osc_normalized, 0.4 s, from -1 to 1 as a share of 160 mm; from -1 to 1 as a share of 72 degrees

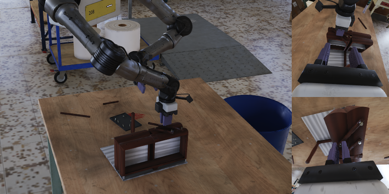R 483 -67 191, 0 0 -100, 87 -50 0, 12. L 341 18 274, 80 -47 -36, -51 -86 0, 54. Base. Camera 1321 -1507 1174, -49 74 -46, 83 56 2

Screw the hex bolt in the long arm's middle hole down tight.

[-0.003, 0.001, -0.042, 0.000, -0.001, 0.017, 0.74, 0.000, 0.000, 0.000, 0.000, 0.000, 0.000, -0.15, 0.000, 0.000, 0.000]
